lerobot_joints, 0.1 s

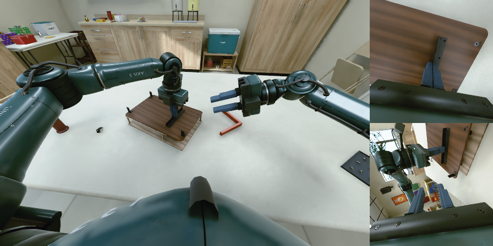R joints 72 55 -68 109 -47 49 35, 436 -56 206, 0 93 -35, 1 -35 -93, 32. L joints 92 25 -91 83 -89 90 35, 514 96 85, 1 -1 -100, -40 -92 0, 0. Torso joints 269. Base. Head 6 45. Camera 110 9 440, 70 7 -71, 10 -99 0
{"right_j1.pos": 71.8, "right_j2.pos": 54.5, "right_j3.pos": -67.9, "right_j4.pos": 109.1, "right_j5.pos": -47.3, "right_j6.pos": 48.6, "right_j7.pos": 35.5, "right_grip.pos": 29, "left_j1.pos": 91.6, "left_j2.pos": 25.0, "left_j3.pos": -90.8, "left_j4.pos": 83.4, "left_j5.pos": -88.7, "left_j6.pos": 89.8, "left_j7.pos": 34.8, "left_grip.pos": 0, "t1.pos": 269.3, "forward.pos": 0.0, "left.pos": 0.0, "turn_left.pos": 0.0, "pan.pos": 6.0, "tilt.pos": 44.9}

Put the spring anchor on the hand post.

{"right_j1.pos": 71.8, "right_j2.pos": 54.5, "right_j3.pos": -67.9, "right_j4.pos": 109.1, "right_j5.pos": -47.3, "right_j6.pos": 48.6, "right_j7.pos": 35.5, "right_grip.pos": 29, "left_j1.pos": 91.4, "left_j2.pos": 25.1, "left_j3.pos": -90.9, "left_j4.pos": 83.8, "left_j5.pos": -88.9, "left_j6.pos": 89.6, "left_j7.pos": 35.0, "left_grip.pos": 13, "t1.pos": 269.2, "forward.pos": 0.0, "left.pos": -0.1, "turn_left.pos": 0.0, "pan.pos": 6.2, "tilt.pos": 45.1}
